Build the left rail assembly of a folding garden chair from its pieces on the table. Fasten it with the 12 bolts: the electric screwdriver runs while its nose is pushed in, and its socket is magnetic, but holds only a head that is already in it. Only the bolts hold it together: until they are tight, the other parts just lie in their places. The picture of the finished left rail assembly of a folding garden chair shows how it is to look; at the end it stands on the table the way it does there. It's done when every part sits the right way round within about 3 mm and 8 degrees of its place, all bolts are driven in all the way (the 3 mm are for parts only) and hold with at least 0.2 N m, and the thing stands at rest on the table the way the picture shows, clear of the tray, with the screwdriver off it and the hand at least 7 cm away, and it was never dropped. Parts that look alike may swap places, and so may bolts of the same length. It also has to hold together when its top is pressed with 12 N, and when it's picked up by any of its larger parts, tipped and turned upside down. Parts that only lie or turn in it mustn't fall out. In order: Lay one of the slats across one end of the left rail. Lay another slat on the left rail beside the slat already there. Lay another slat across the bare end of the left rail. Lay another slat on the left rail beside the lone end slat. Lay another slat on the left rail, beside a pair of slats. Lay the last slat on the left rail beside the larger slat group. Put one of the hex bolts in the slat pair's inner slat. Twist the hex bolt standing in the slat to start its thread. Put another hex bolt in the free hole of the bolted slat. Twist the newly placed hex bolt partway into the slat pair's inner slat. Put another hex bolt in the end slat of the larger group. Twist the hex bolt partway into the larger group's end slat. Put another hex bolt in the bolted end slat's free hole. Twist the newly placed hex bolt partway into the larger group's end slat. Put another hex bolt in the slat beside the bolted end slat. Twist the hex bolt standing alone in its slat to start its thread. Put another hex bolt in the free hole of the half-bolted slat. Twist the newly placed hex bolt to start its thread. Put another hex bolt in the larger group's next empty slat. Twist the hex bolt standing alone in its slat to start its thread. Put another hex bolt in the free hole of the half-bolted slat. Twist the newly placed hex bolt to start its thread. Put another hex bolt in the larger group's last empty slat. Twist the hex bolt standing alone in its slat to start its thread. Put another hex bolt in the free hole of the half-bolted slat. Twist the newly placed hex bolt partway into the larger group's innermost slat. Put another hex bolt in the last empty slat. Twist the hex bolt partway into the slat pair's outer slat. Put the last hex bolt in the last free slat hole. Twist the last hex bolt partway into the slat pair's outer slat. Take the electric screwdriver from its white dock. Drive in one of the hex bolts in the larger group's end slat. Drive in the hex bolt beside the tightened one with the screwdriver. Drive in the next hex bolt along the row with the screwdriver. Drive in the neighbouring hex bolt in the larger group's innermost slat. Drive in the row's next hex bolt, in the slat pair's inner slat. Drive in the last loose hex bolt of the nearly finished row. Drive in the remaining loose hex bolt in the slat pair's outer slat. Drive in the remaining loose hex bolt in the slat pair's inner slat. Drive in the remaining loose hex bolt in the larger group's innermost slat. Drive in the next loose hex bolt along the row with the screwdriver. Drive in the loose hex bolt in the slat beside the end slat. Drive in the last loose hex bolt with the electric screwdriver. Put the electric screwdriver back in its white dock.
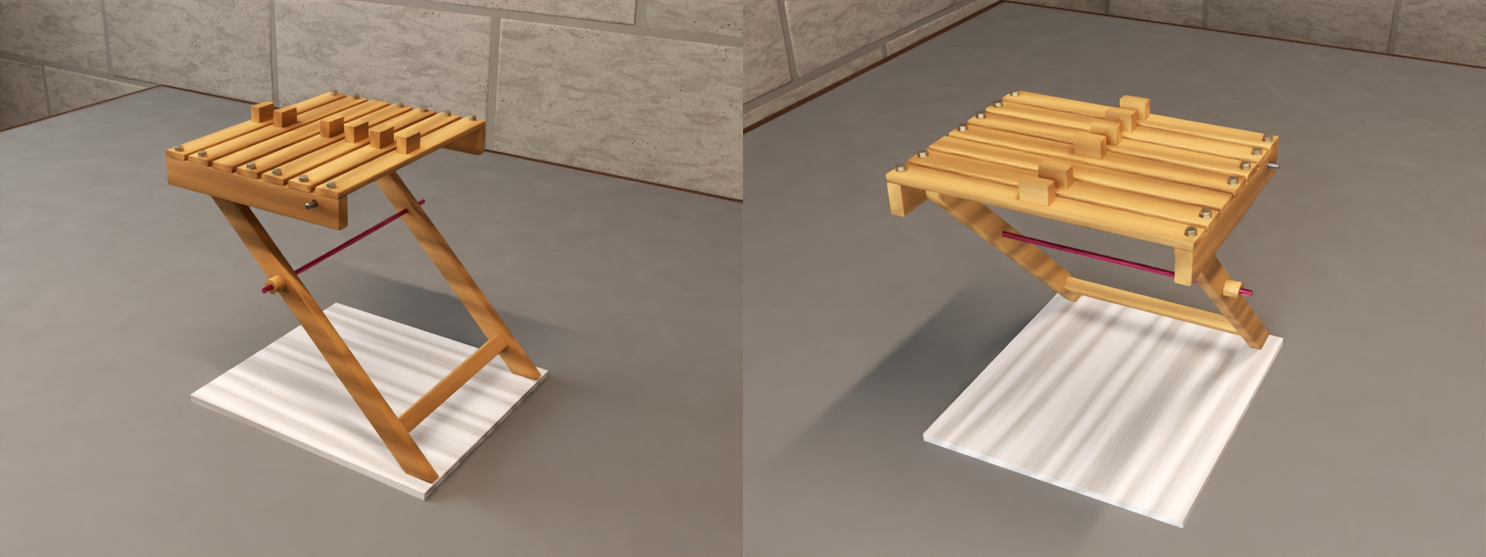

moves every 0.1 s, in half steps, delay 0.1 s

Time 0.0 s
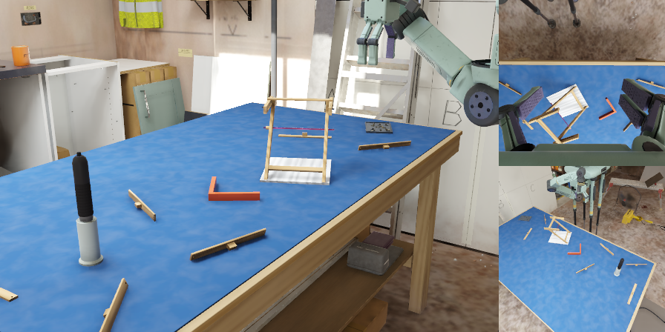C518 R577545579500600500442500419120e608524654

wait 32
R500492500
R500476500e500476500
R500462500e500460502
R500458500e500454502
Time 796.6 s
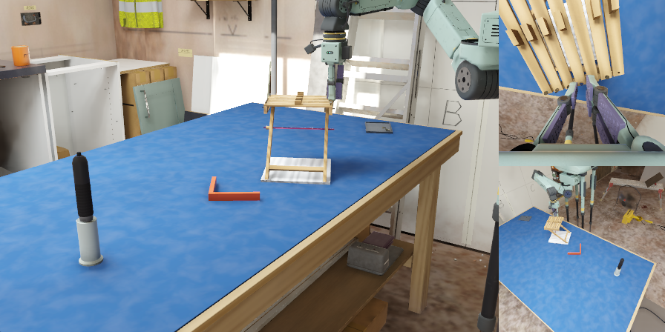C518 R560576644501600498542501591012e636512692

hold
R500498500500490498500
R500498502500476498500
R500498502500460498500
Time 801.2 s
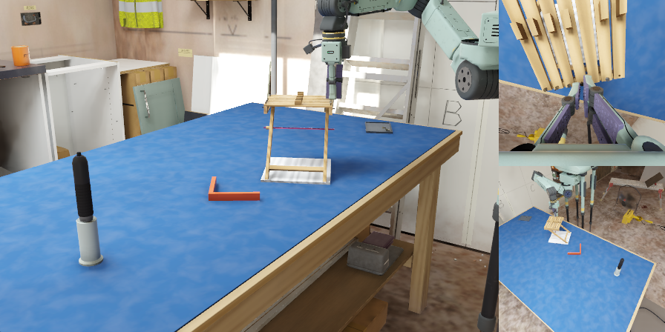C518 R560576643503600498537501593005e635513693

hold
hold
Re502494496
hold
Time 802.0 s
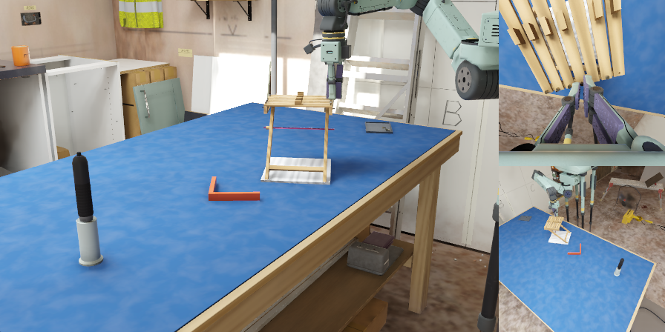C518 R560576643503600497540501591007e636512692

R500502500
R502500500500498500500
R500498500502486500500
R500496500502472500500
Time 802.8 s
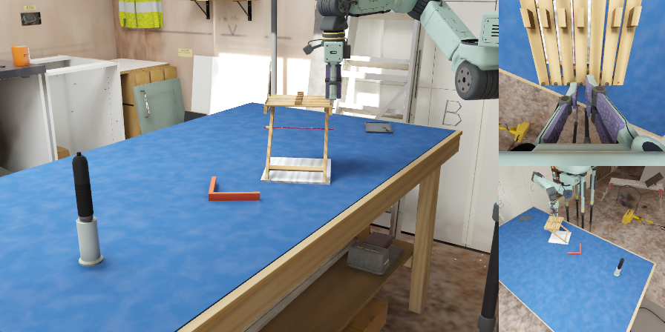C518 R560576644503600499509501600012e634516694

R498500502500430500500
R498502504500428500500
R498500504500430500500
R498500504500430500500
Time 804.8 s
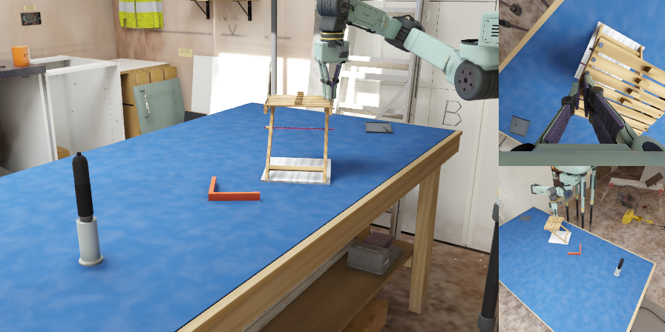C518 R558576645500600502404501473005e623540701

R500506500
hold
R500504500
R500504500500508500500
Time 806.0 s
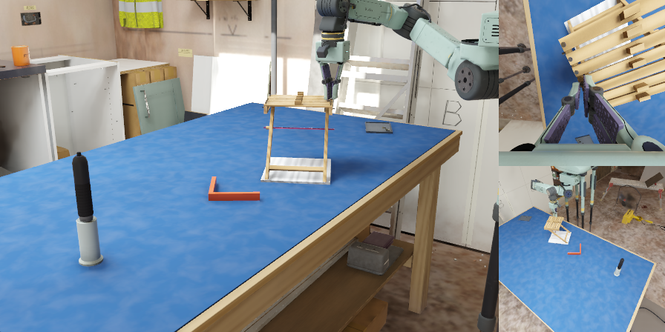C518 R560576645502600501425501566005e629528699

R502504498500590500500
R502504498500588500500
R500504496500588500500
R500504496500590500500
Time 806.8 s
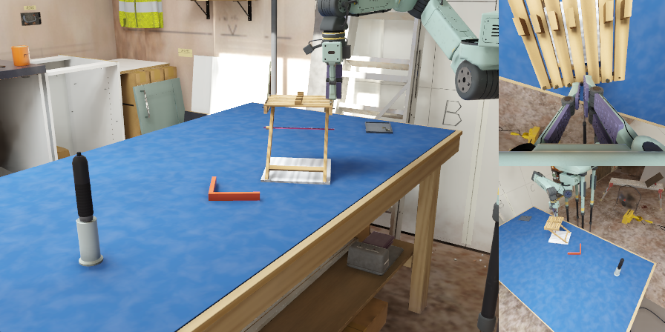C518 R560576643502600498534501594005e635513693

hold
hold
R500498500
hold
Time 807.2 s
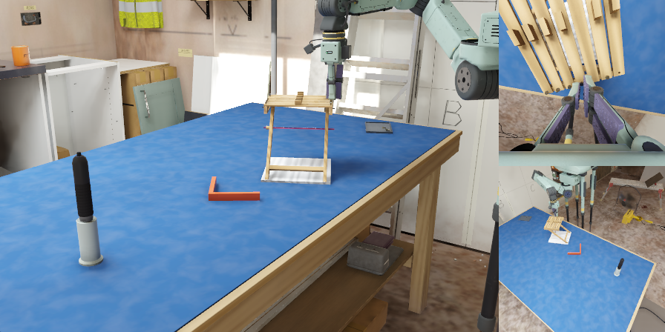C518 R560576643502600498541501591005e636512692

hold
hold
hold
hold
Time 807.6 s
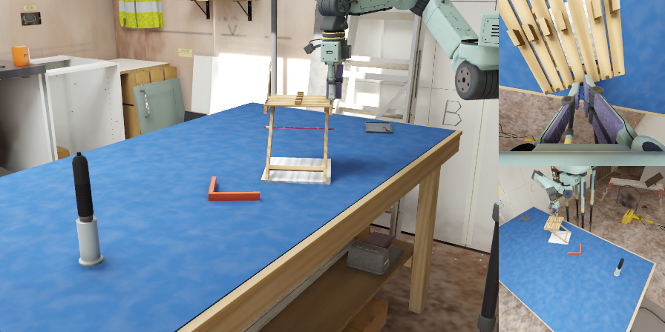C518 R560576643502600498541501591005e636512692

R500500500e496510506
Re492518510
Re492522512
R500500502500500500514
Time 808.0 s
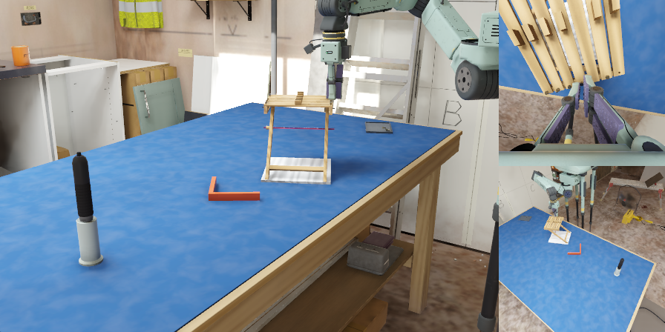C518 R560576643502600498541501591005e635515694

R500500502500500500506
hold
hold
hold
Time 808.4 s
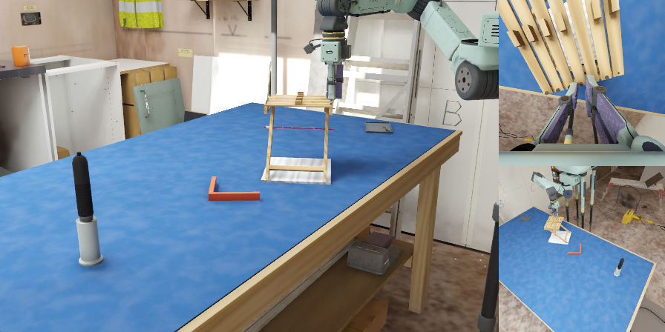C518 R560576644502600498541501591012e634515694

hold
hold
hold
hold
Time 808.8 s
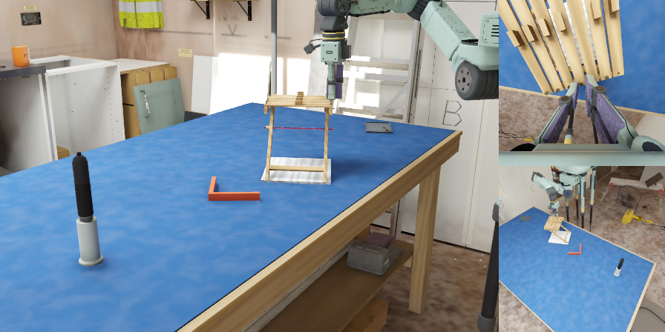C518 R560576644502600498541501591012e634515694

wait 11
R500498500e496510504
R500492500e492518508
R500486502e494518510
R504480508502498500503e498514508
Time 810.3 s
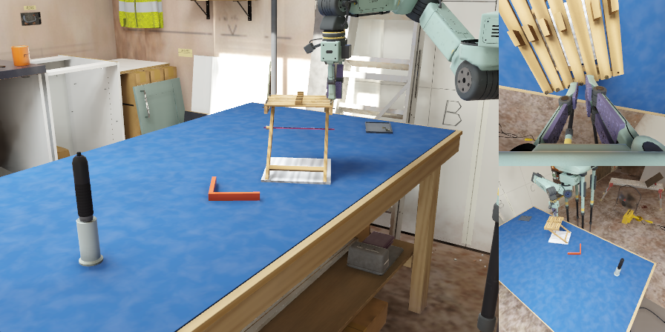C518 R560575644502600498541501591012e634517695

R514478524502494500500e508530520
R526480542502492500500e522542528
R536486564502488500495
R542492578502484500500
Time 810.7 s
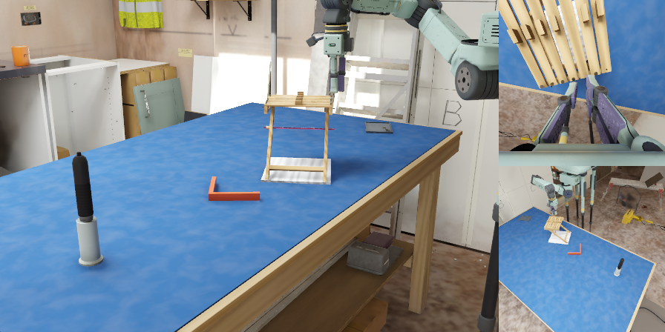C518 R564571650502600499537500593015e639525700

R550500584500482498500
R556508584500482498500e582524520
R556520584502482500500
R556532588502482500500
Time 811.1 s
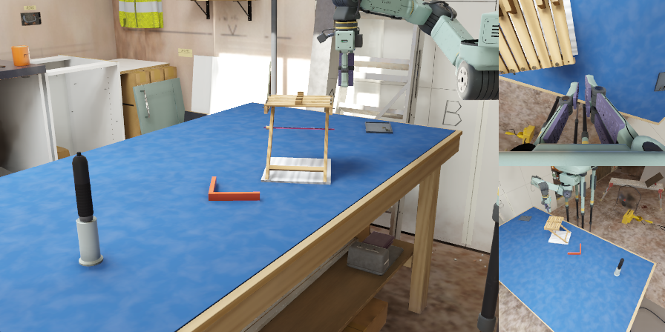C518 R575571668502600499525500597011e656531705

R554542590500482500500e584538510
R550548588500482500500e582524500
R550548586502484500500e580508490
R550550584502484500500
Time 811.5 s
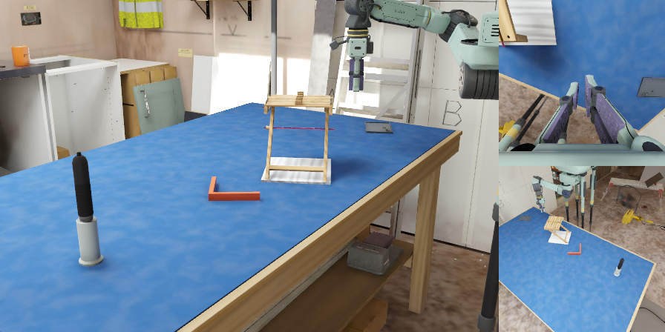C518 R586580686501600500512500599011e674537705

R550548582502484500500
R550548580500482500500
R550548580500482500500
R548552584502484500500
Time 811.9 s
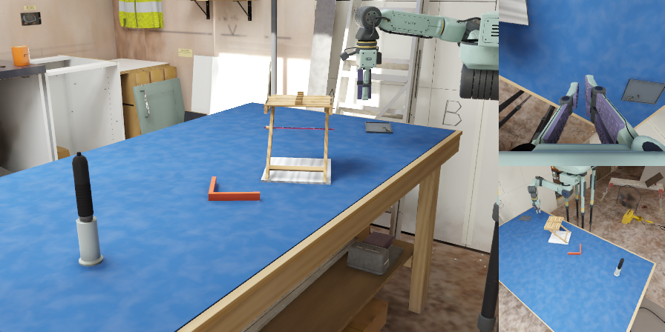C518 R597590704501600500499500600011e687546704

R544552584502484500500
R546550588502482500500
R548550586502482500500
R548550586502484500500
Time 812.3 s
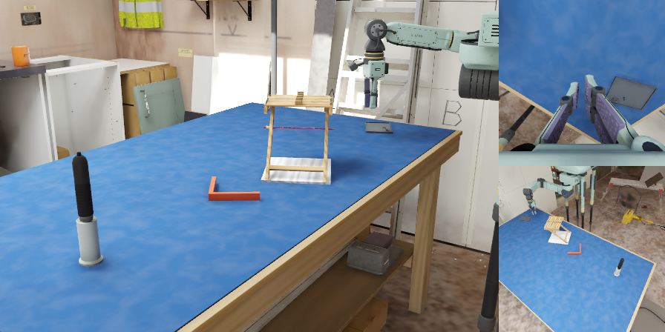C518 R606600719501600500488500599011e693553703

R544552586500484500500
R542550588500484500500
R544548584502484502500
R550546582502482502500
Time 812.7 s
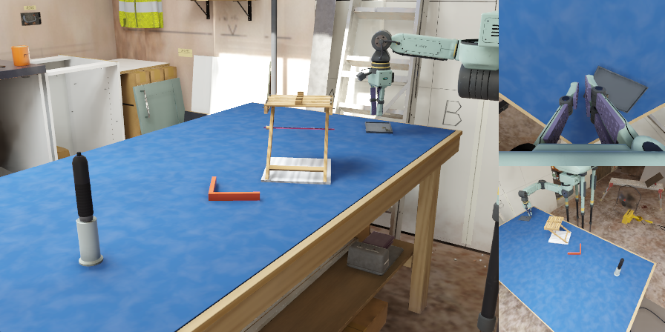C518 R617612740501600499475501597011e698560701

R548542574502484500500
R540538566502486500500
R526528548502490500500
R518516530502494500500
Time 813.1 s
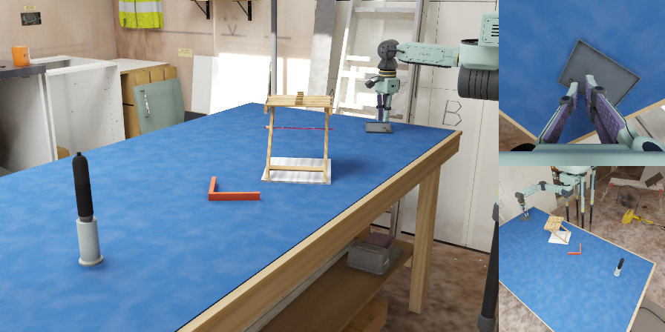C518 R626621754500600499465501594011e698564701

R508506516
hold
hold
hold
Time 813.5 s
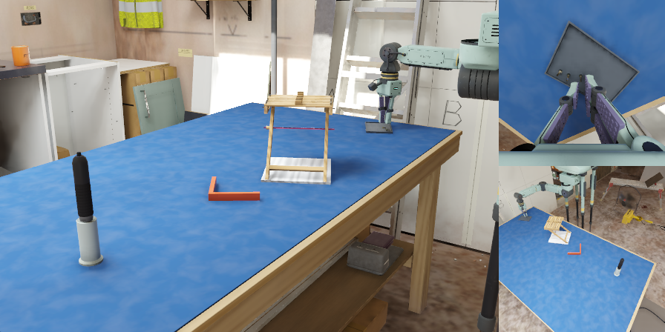C518 R628622757500600500463500593011e698564701

hold
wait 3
R500500500500498500500
hold
hold
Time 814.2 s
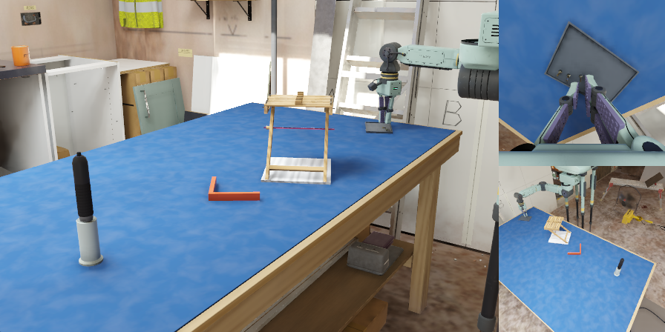C518 R628622757500600500462500593011e698564701

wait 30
R498504498
R496508496
R494512494
R494514494
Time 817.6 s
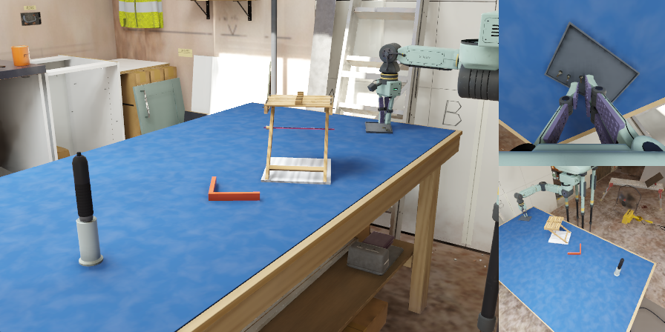C518 R627623757500600500462500593011e698565701

R496516496
R500516498
R500512500
R500508502
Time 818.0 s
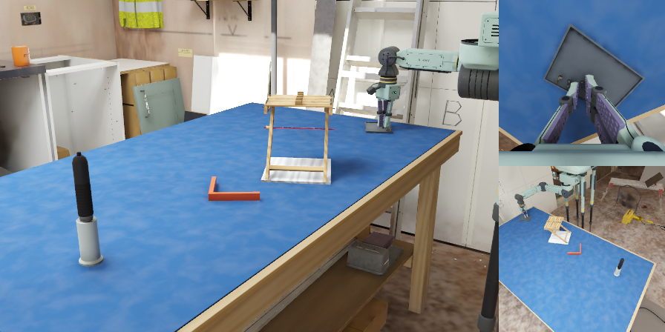C518 R627627756500600500462500593011e698566701

hold
R500502500
R500502500
R500502500500500500489
hold
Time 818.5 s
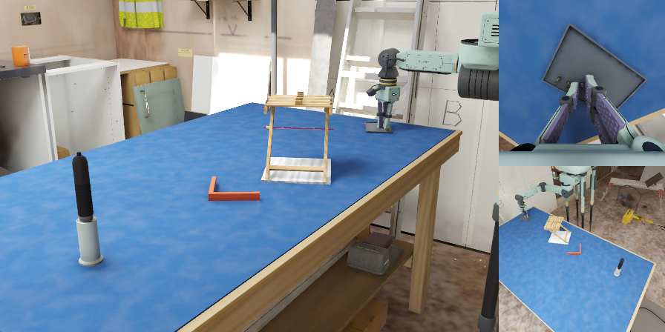C518 R627627756500600500462500593011e698567701

R500502500
hold
hold
R500504500
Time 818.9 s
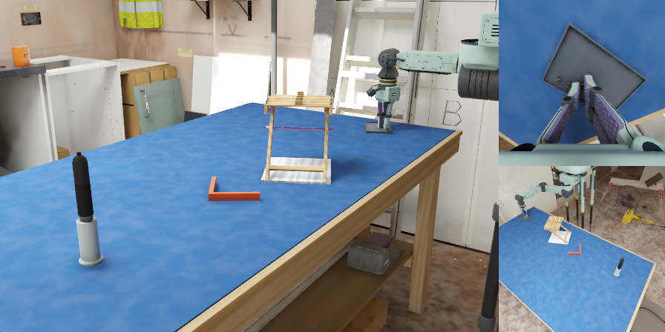C518 R627628756500600500462500593007e698567701

hold
hold
R500502500
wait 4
Re498456502
hold
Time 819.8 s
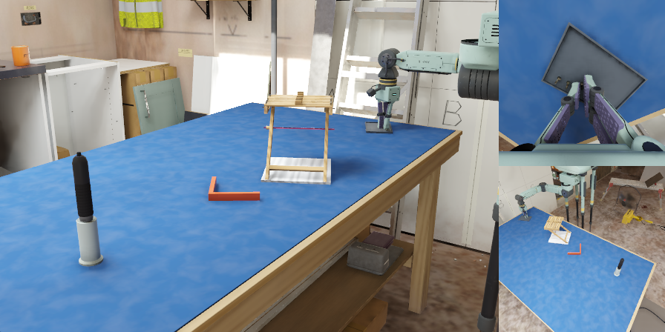C518 R627628756500600500462500593006e698564701

hold
hold
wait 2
R502500500
R502496500
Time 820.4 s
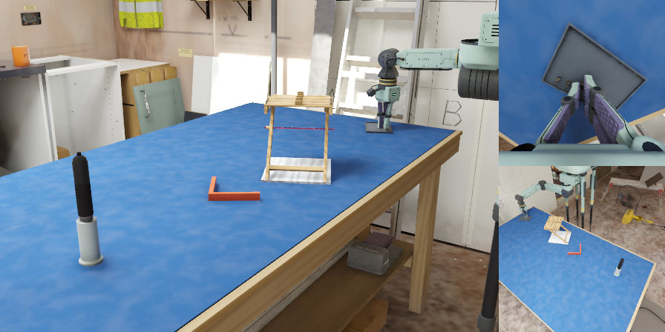C518 R627628756500600500462500593006e698561701

R500490500
R496482498
R488476490498502500500
R476466476498504498500
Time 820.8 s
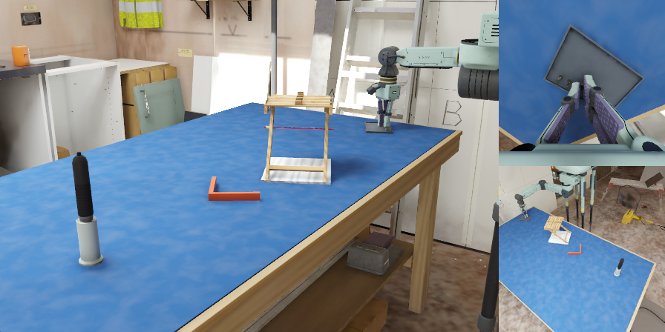C518 R626624755500600500463500593006e698560701

R462460462498506498500
R444454446500508500500
R432454438498508500500
R430454436498510500500
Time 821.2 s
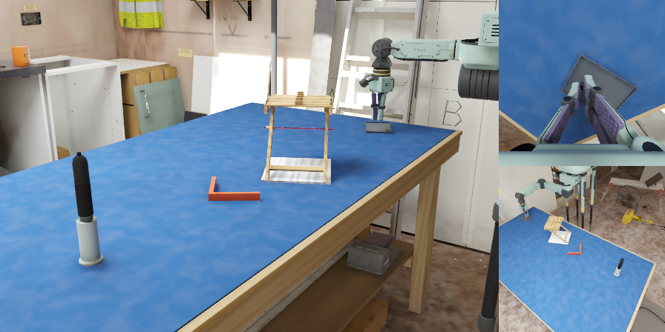C518 R615615745500600500468501595006e694554702

R432452432498510500500
R434452430500510500500
R436454430500510500500
R438454430498510500500
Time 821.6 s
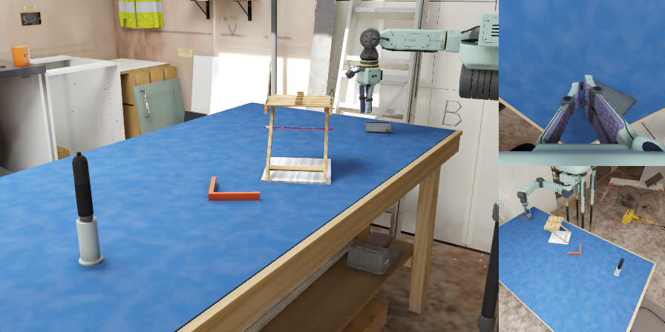C518 R602606733501600500474500597006e689549704

R438454430498510500500
R436454430498510500500
R436458430500510500500
R436460432500510500500
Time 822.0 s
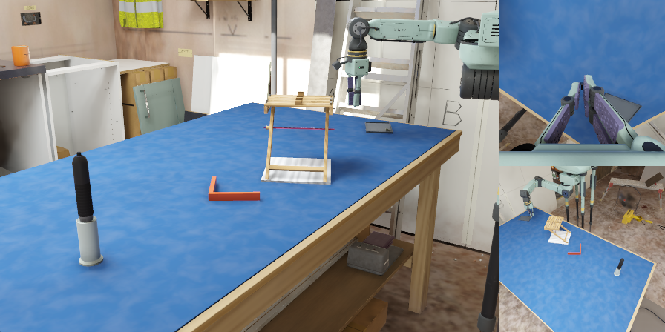C518 R587595716501600499482501598006e676541706

R434460432500510500500
R432456430498510502500
R428450428498510502500
R426452428500512500500
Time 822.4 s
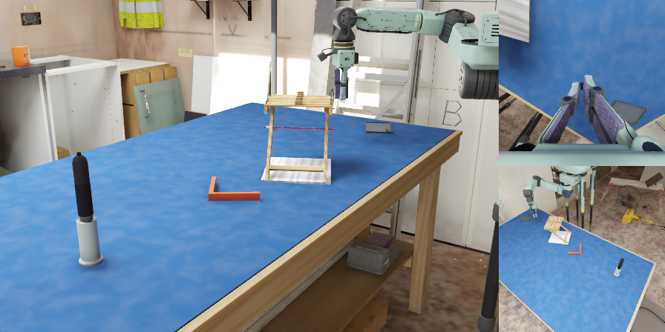C518 R573586701501600499490501599006e662534706

R426452432500512500500
R426452432500510500500
R426454432500510502500
R430462430500510502500
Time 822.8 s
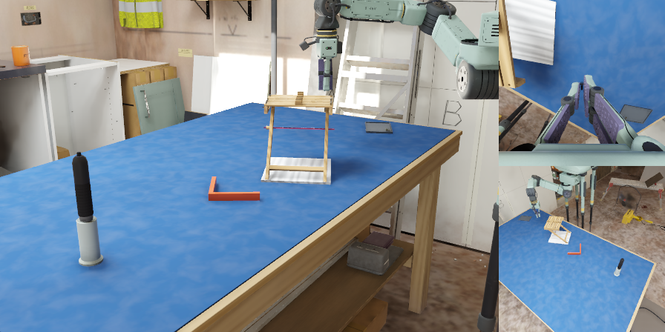C518 R559577689501600499497501600006e649528704

R432472430500510502500e420498482
R428482424500510500500e408516482
R426492424500512500500
R422496418500512500500
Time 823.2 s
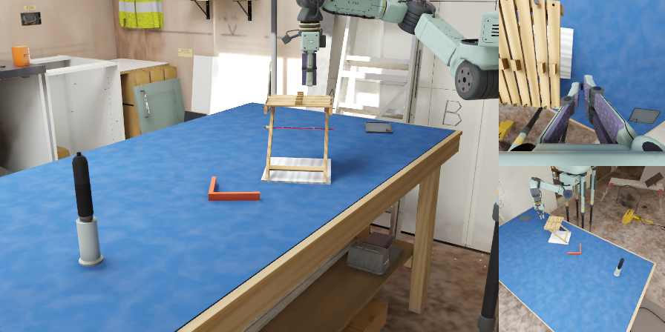C518 R544572673501600499505501600006e631526699

R430498422500510502500
R438500432500508502500
R450500450500508502500
R464498466500506502500
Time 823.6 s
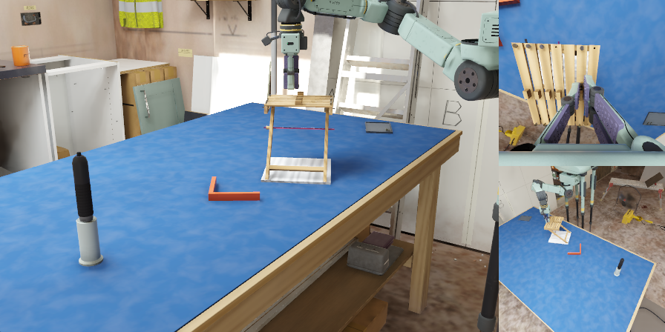C518 R528571657501600499513501599006e611525689

R482498482
R494500494
R498500500
hold
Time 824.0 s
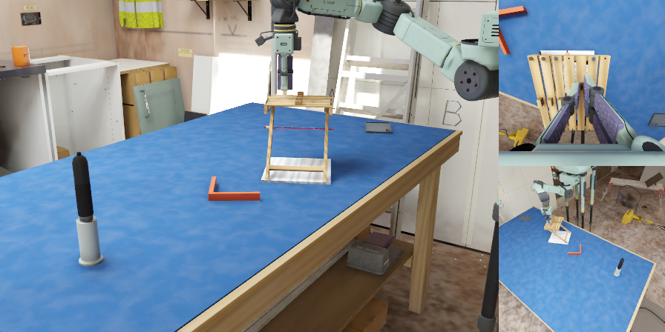C518 R526571655500600499514501599006e609525687

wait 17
R500502502500502500500
R502506504
R502512506
R504518506500502500500
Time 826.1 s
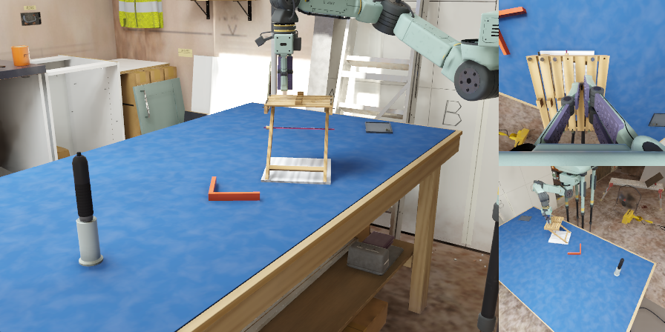C518 R526572655500600499515501599006e609526688

R504520506
R502518506
R500516504
R500512502
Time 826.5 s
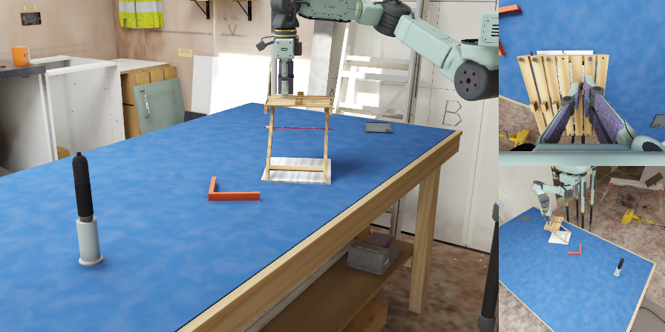C518 R527576657500600499515501599006e610527689

hold
R502500500
hold
R500500500500500500515
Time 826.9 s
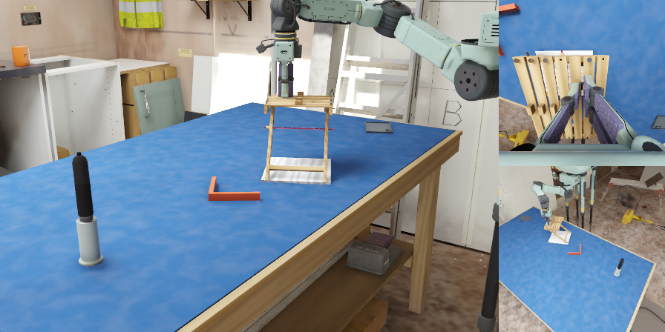C518 R527577657500600499516501599006e610528690

R500500500500500500506
hold
hold
hold
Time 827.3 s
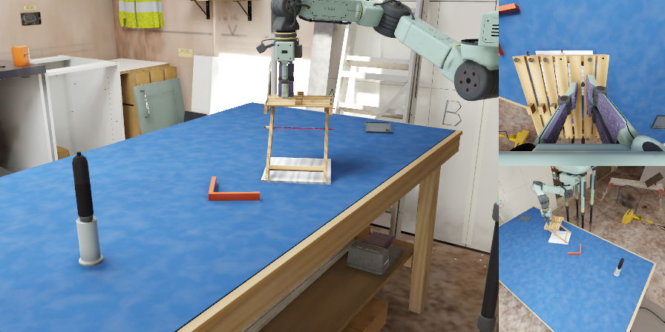C518 R527577657500600499516501599013e610528690

hold
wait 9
R500500498
R500498498
R500494498500498500500
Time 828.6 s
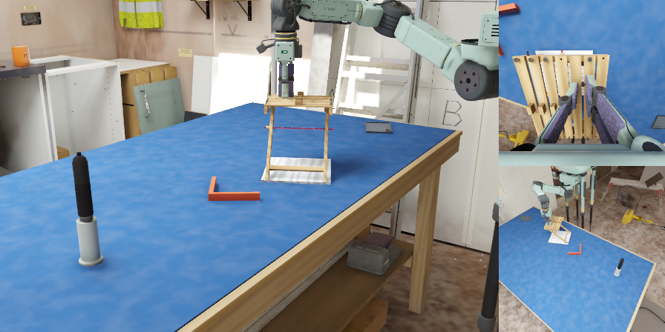C518 R527577656500600499516501599013e610528690

R500490500500494500500
R500490502500480500500
R500492504500466500500
R500496504500448500500
